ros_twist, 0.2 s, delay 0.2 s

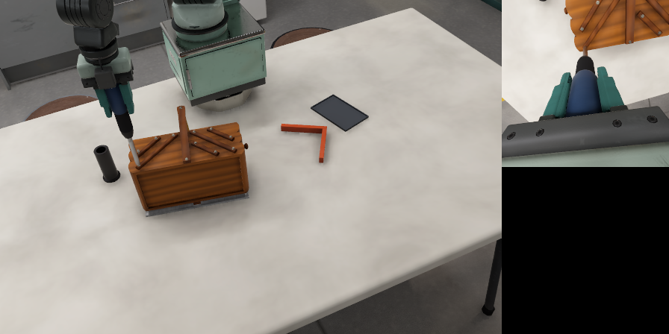R 391 -326 332, 0 -1 -100, 22 97 -1, 34. Camera 1240 -337 920, -67 22 -70, 39 92 -8

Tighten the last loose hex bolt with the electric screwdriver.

twist: {linear: {x: -0.102, y: 0.024, z: 0.009}, angular: {x: 0.02, y: -0.04, z: 0.00}}
gripper: {position: 0.001}
